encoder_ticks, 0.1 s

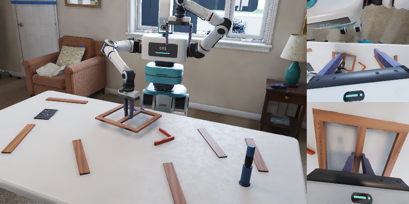R joints 98 17 -120 71 -73 67 68, 551 -121 52, 1 0 -100, -34 -94 0, 28. L joints 134 31 -75 100 -42 115 -95, 281 118 462, 0 -1 -100, 0 100 -1, 128. Torso joints 323. Base. Camera 2025 334 767, -91 -19 -37, -21 98 3
3167,2247,685,2861,1219,2810,2827,28,3570,2401,1191,3184,1570,3352,972,128,323,0,0,2048

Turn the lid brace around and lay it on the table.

3167,2258,697,2904,1197,2811,2691,14,3571,2401,1192,3185,1570,3352,972,128,323,0,0,2048
